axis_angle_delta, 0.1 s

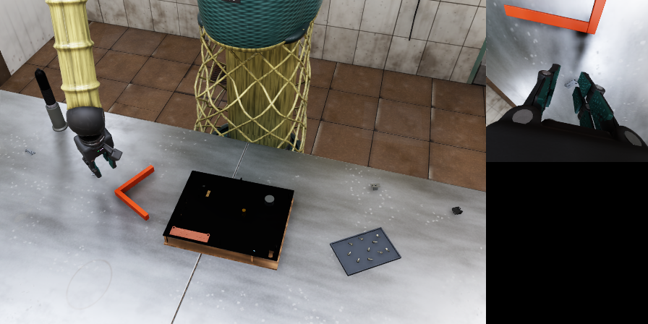R 687 -209 821, -21 -19 -96, 86 -50 -9, 35. Base. Camera 1392 455 1762, -65 -23 -73, -33 94 0

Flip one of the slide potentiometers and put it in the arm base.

position: 0.2 -0.5 -0.1; rotation: -0.67 0.65 -0.36 9.6; gripper: 3.2
base: 0.0 0.0 0.0
